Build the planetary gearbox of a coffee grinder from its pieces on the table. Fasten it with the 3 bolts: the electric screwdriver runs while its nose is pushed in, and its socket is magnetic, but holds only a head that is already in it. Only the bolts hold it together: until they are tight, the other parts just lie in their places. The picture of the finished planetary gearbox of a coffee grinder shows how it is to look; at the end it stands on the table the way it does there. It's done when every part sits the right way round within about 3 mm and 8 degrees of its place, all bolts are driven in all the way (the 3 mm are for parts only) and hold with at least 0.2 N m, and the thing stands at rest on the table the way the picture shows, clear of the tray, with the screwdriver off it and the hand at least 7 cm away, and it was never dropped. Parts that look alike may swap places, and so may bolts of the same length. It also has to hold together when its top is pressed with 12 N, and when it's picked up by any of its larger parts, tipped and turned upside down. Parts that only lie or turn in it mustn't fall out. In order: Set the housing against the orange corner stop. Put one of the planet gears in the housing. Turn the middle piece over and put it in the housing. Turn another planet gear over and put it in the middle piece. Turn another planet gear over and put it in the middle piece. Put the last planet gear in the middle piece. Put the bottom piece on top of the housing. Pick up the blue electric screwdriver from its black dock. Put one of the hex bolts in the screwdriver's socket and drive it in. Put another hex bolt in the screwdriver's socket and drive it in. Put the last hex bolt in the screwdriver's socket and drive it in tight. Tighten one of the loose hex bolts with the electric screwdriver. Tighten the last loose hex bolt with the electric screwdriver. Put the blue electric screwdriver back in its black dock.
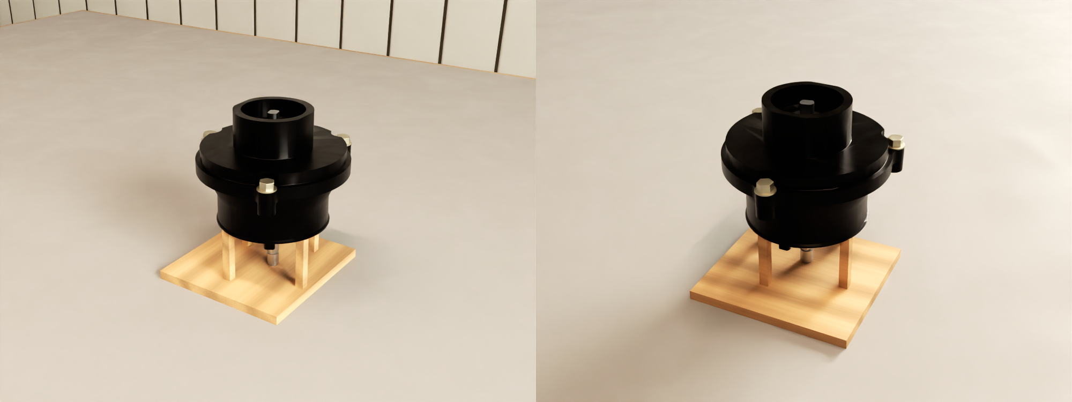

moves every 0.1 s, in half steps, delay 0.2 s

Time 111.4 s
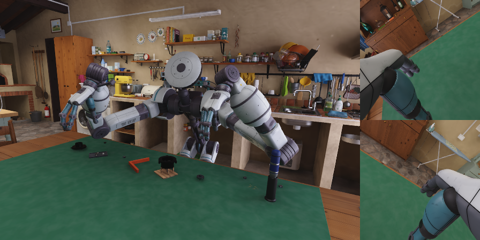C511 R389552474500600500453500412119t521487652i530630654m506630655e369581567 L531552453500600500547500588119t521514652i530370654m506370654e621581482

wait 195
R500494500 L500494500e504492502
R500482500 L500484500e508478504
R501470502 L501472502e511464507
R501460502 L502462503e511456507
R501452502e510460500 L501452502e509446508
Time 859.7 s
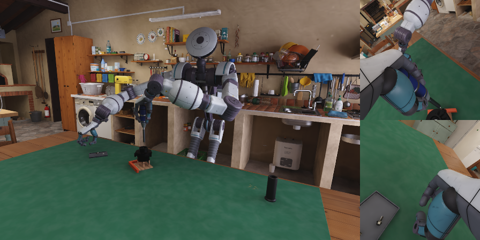C511 R343618584500600501415500448004t524540633i527576635m508554593e384538709 L446562546499600505580504441027t521467653i533420654m509419654e570542543

hold
hold
hold
Lt503472491
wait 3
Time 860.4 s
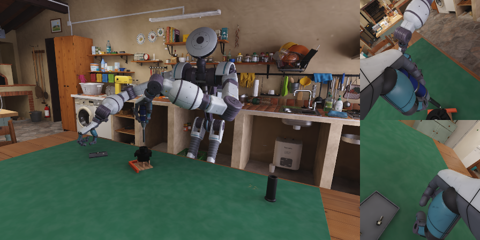C511 R343618584500600501415500448004t524540633i527576635m508554593e384538709 L446562546499600505580504441027t521467653i533420654m509419654e570542543

hold
hold
hold
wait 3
Lt502472491
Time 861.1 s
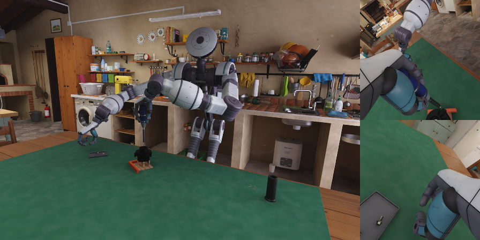C511 R343618584500600501415500448004t524540633i527576635m508554593e384538709 L446562546499600505580504441027t521467653i533420654m509419654e570542543

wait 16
Li498513496
hold
hold
hold
hold
hold
hold
hold
hold
hold
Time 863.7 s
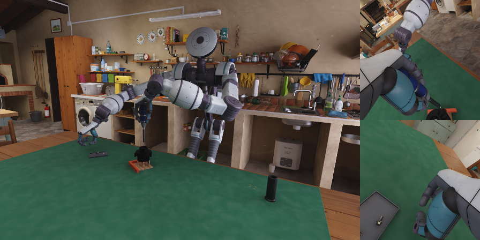C511 R343618584500600501415500448004t524540633i527576635m508554593e384538709 L446562546499600505580504441027t521467653i533420654m509419654e570542543

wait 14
Lt503472491m500513495
hold
hold
hold
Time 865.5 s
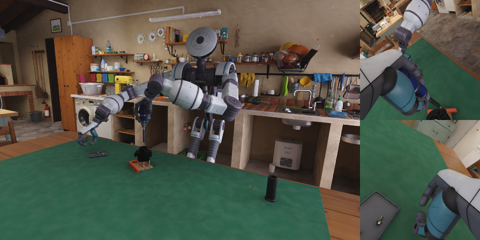C511 R343618584500600501415500448004t524540633i527576635m508554593e384538709 L446562546499600505580504441027t521467653i533420654m509419654e570542543

hold
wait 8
Lm499512496
hold
hold
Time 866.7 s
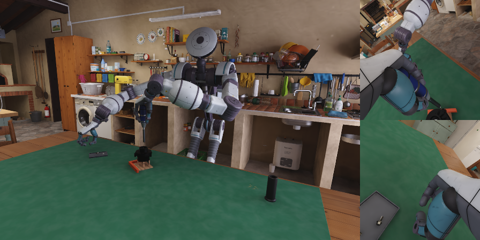C511 R343618584500600501415500448004t524540633i527576635m508554593e384538709 L446562546499600505580504441027t521467653i533420654m509419654e570542543

Lt502472491m500513495
hold
hold
hold
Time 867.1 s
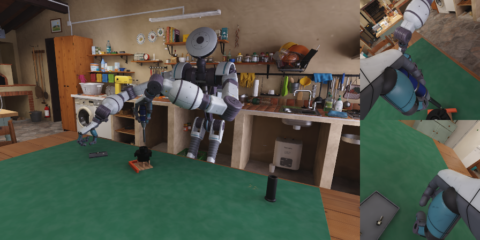C511 R343618584500600501415500448004t524540633i527576635m508554593e384538709 L446562546499600505580504441027t521466653i534420654m509419654e570542543

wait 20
Li498513496
hold
hold
hold
